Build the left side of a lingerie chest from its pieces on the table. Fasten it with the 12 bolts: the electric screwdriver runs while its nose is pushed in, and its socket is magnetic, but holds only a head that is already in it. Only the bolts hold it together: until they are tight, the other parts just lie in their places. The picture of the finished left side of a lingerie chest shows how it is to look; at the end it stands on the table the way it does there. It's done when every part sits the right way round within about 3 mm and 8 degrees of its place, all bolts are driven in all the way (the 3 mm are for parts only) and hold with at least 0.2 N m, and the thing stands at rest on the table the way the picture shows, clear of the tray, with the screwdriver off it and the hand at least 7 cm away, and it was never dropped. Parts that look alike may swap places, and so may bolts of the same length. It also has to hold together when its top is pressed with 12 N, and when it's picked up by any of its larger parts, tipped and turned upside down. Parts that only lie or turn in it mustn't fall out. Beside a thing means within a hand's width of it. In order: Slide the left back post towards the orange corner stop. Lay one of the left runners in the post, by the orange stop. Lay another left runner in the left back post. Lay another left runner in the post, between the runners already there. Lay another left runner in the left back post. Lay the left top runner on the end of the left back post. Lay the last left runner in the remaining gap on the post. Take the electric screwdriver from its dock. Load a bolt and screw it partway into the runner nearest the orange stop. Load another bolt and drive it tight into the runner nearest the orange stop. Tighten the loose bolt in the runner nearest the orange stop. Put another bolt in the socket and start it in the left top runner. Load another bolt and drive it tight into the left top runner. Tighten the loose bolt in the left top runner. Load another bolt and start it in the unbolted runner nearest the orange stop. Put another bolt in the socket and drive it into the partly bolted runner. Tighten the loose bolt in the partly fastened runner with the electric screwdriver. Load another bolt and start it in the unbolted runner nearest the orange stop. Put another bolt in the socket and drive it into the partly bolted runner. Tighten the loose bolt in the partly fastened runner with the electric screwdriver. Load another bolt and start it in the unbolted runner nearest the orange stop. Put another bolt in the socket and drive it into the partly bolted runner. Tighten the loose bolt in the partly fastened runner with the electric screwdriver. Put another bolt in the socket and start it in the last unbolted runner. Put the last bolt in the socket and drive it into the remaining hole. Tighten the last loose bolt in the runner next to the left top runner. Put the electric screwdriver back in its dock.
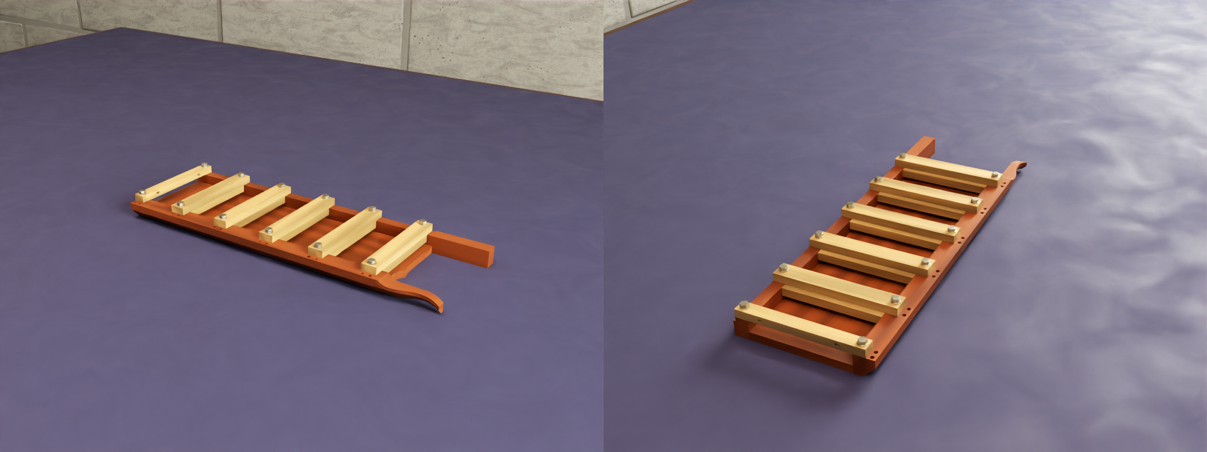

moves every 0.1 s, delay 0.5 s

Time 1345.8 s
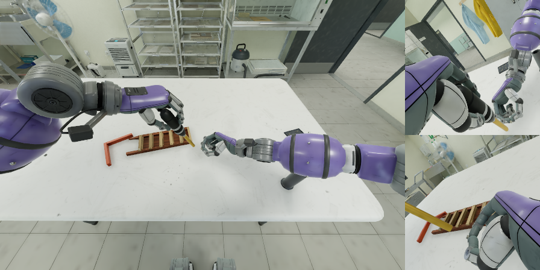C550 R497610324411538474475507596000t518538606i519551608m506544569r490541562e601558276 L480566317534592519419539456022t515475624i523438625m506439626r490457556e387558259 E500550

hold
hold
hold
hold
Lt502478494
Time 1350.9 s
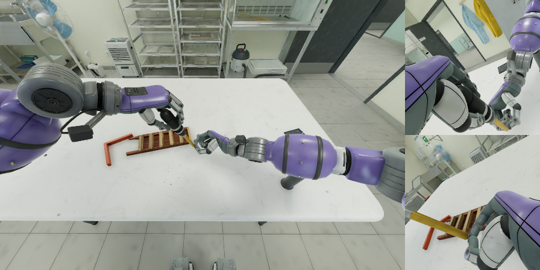C550 R492606324410537477479510597000t518538606i519551608m506544569r490541562e600561276 L480566317534592519419539456022t515475624i523438625m506439626r490457556e387558259 E500550

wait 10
Lm500512494
hold
hold
Lt501478494
hold
R501499500501500502500
R500500500501499505500
R499500501503497509500
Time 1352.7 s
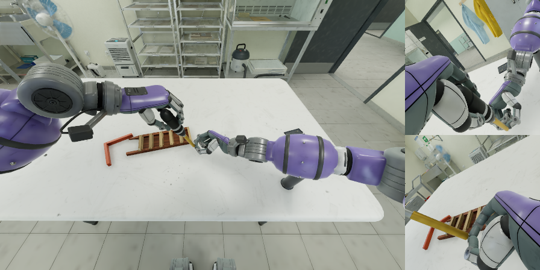C550 R492606324410537477479510597000t518538606i519551608m506544569r490541562e600561276 L480566317534592519419539456022t515476625i523438625m506439625r490457556e387558259 E500550

R498501501504496512500
R498501500505496513500
R498502500505496514500 Lm500511495
R498501500505496514500
R499501500504497511500e489515497
R499501500502498506500
R500500500
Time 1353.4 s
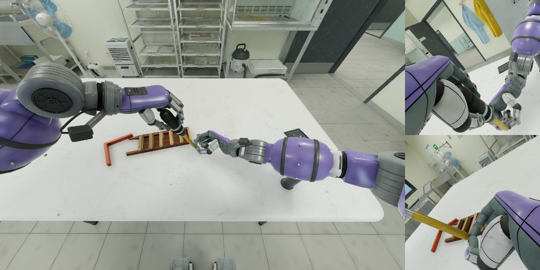C550 R491606324407526474474503597000t518538606i519551608m506544569r490541562e598565275 L480566317534592519419539456022t515476625i523438625m506439625r490457556e387558259 E500550

hold
hold
R500500500
hold
hold
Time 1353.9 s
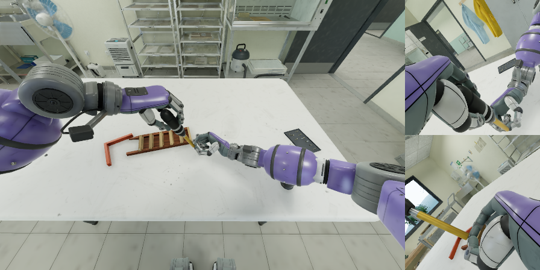C550 R491606324405511470469492595000t518538606i519551608m506544569r490541562e594571274 L480566317534592519419539456022t515476625i523438625m506439626r490457556e387558259 E500550

hold
hold
hold
hold
hold
hold
hold
Lt502478494
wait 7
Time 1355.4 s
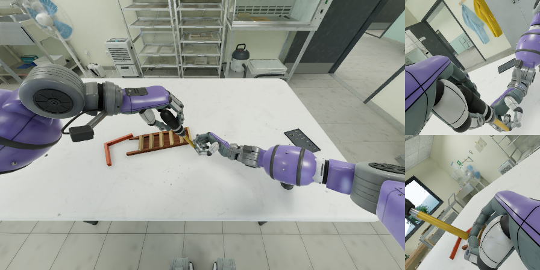C550 R490606324405511470469492595000t517538606i519551608m506544569r490541562e594571274 L480566317534592519419538456022t515476625i523438625m506439626r490457556e387558259 E500550

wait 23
Ri500499499 Li499509497
Rt501500500i500499500
Rt500499500i500501500
Rt500498500i500502500
Rt500497500i500503500
Rt500496500i500504500
Rt500493501i499509500m500500502r500500502
Rt500496500m500500503r500499503
Rt500499500m500500504r500499503
Ri499502500r500499502
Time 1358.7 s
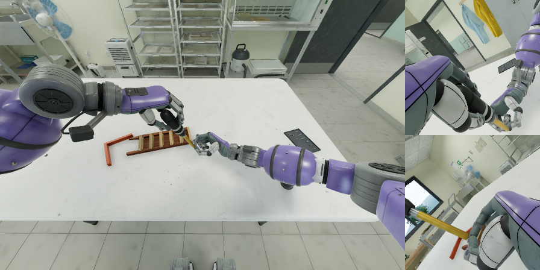C550 R491606324405511470469492595000t518537606i519552608m506544570r490541562e594571274 L480566317534592519419538456022t515476625i524438625m506439626r490457556e387558259 E500550

Rt500495500i499506500r500500502
Rt500494501i499506500 L500499500
hold
Rt500498500
R501500500t499496500i499504500 L499497500t502477494
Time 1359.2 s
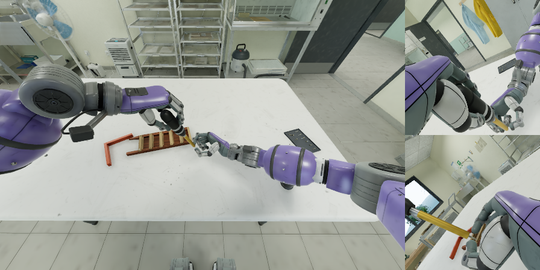C550 R490606324405511470469492595006t518532607i518561608m506544573r490540565e594571274 L480566317534592519419539456022t515476625i524438625m506439626r490457556e387558259 E500550

R503500501t499494499i499506500 L498495499
R507499503t499495500i499504500 L497492499
R510498503t498493500i499507500 L496489498
R504498507t499495500 L491492501
R492498513500501498500 L483499507500500499500
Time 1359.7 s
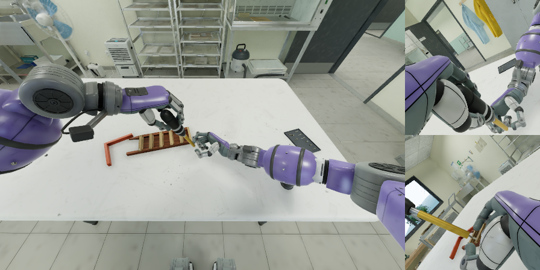C550 R490606324405511470469492595014t518527607i517567608m506544574r490540566e594571274 L480566317534592519419539456022t515476625i524438625m506439626r490457556e387558259 E500550

R478497522500501495500 L472506514
R470496529500502493500 L463508519
R465496532500503491500 L458509522
R462495532500504489500 L455510523
R460493531500506487500 L453510523
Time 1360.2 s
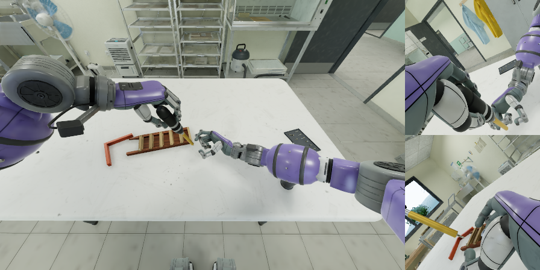C550 R493606326405511470469492595028t516518607i516577608m506544574r490540566e594570276 L477563317534592519419539456022t515476625i524438625m506439626r490457556e385556257 E500550

R460493530500507487500 L451510524
R461494531501507487500 L450510524500500499500
R463494532501507488500 L450510524t503477493
R466495529501507490500 L451511524
R471495523501507492500 L453511522501499500500
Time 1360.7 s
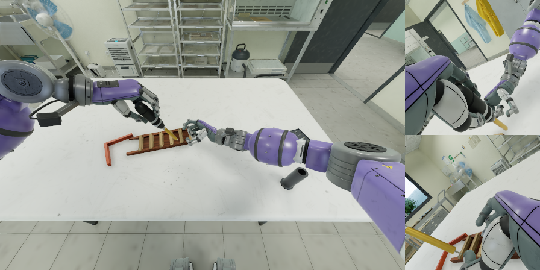C550 R476604342407525475473496596029t516517607i516577608m506544574r490540566e579565289 L457568328535592518419539456022t515476625i524438625m506439626r490457556e382554250 E500550

R475496518501505494500 L455512522
R480497515500504496500 L457514523t501478494i498510497
R486498511500502497500 L460517524
R494500505 L464520522500500500500
L474521515
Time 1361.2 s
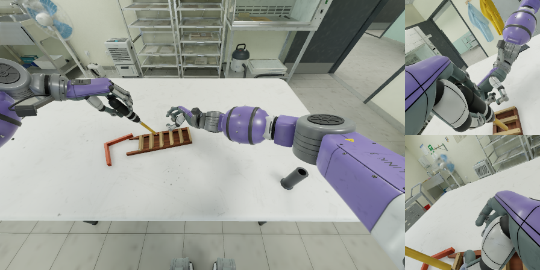C550 R457602358411544486484500599029t516517607i516577608m506544574r490540566e559557299 L432573340536591518420541456022t516475625i524438625m506439626r490457556e384557253 E500550

L483524509
L491523505t500478494
L496519502
L499512501e500501501
hold
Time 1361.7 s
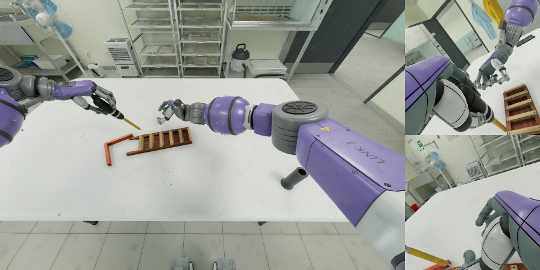C550 R450601363413549490488500599029t516517607i516577608m506544574r490540566e550553301 L411582351538591519421542456022t517475625i524437625m506439626r490457556e391558265 E500550

hold
hold
hold
hold
hold
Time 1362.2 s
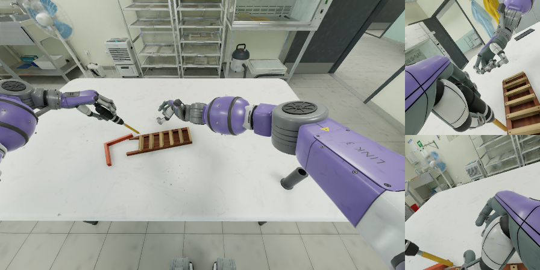C550 R450601363413549490488500599029t516517607i516577608m506544574r490540566e551554301 L408592353537591519421542456022t516476625i524438625m506439626r490457556e392559267 E500550

hold
hold
hold
hold
hold
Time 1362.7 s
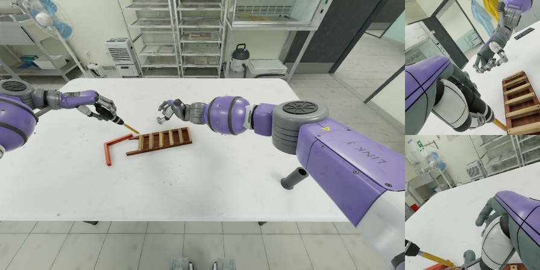C550 R450601363413549490488500599029t516517607i516577608m506544574r490540566e550553301 L408591353537591519421542456022t516476625i524438625m506439626r490457556e392559267 E500550

hold
hold
hold
hold
hold
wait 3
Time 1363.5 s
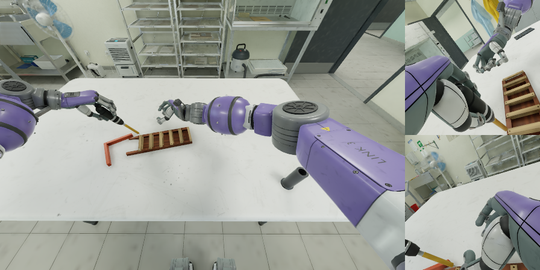C550 R450601363413549490488500599029t516517607i516577608m506544574r490540566e550553301 L408591353537591519421542456022t516476625i524438625m506439626r490457556e392559267 E500550

hold
Lt500478493i499509497
hold
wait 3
Lt502478494
hold
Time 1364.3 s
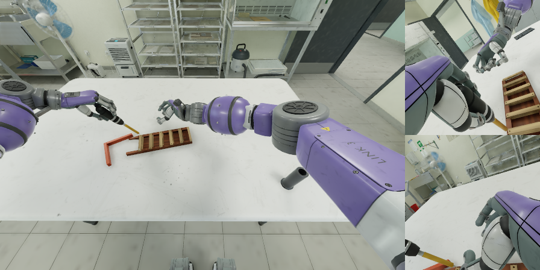C550 R450601363413549490488500599029t516517607i516577608m506544574r490540566e550553301 L408591353537591519421542456022t515475625i524438625m506439626r490457556e392559267 E500550

hold
hold
hold
hold
hold
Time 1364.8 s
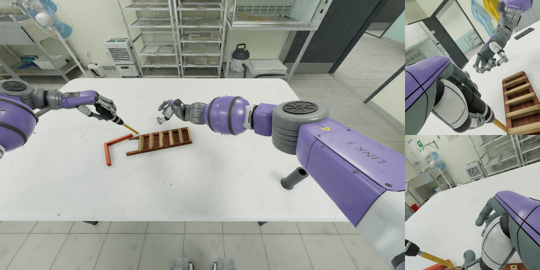C550 R450601363413549490488500599029t516517607i516577608m506544574r490540566e550553301 L408591353537591519421542456022t515475624i525438625m506439626r490457556e392559267 E500550

hold
Li498509497
Lt503478494
hold
hold
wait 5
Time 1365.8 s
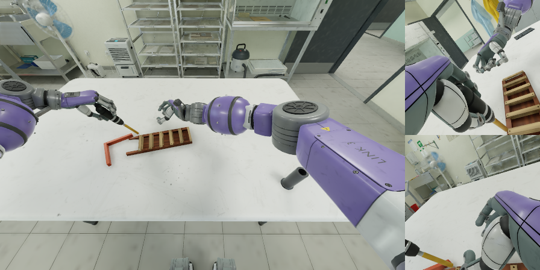C550 R450601363413549490488500599029t516517607i516577608m506544574r490540566e550553301 L408591353537591519421542456022t516476624i525438625m506439626r490457556e392559267 E500550

hold
Lt501477494
hold
L500499499
L500500499
L501501498
L501501498
L501501498
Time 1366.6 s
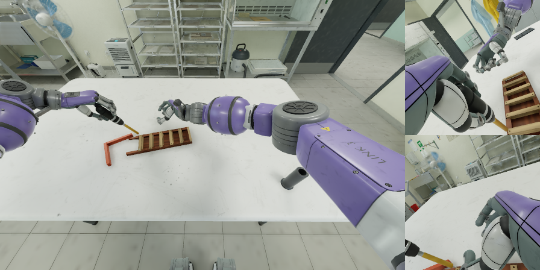C550 R450601363413549490488500599029t516517607i516577608m506544574r490540566e550553301 L408591353537591519421542456022t516476625i525438625m506439626r490457556e392559267 E500550

L501501498
L501501499
L500502499
L499502500
hold
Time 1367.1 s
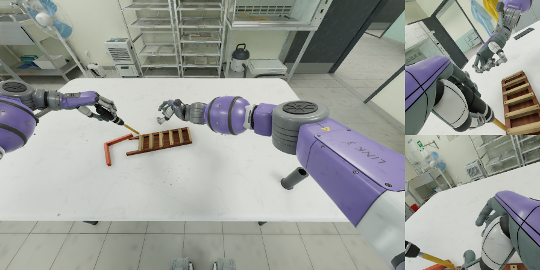C550 R450601363413549490488500599029t516517607i516577608m506544574r490540566e550553301 L408591352537591519421542456022t516475625i525438625m506439626r490457556e392560266 E500550

hold
hold
hold
hold
hold
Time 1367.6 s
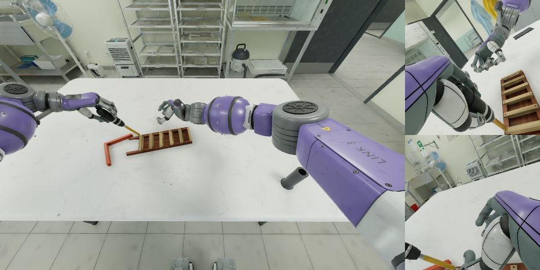C550 R450601363413549490488500599029t516517607i516577608m506544574r490540566e550553301 L408593352537591519421542456022t516475625i525438625m506439626r490457556e392560266 E500550

hold
hold
hold
hold
hold
hold
hold
hold
Lt502477493
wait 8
